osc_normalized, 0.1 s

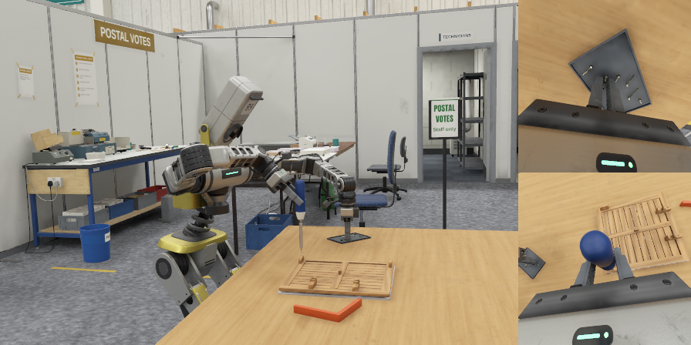R 432 -55 224, 67 22 -71, 31 -95 0, 33. L 416 336 17, 0 0 -100, -39 92 0, 9. Base. Camera 1326 -1593 529, -56 82 -12, 83 56 -4

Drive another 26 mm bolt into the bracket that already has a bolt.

[-0.001, 0.000, -0.005, 0.000, 0.000, 0.000, 0.57, 0.000, 0.000, -0.002, 0.000, 0.000, 0.000, 0.83, 0.000, 0.000, 0.000]
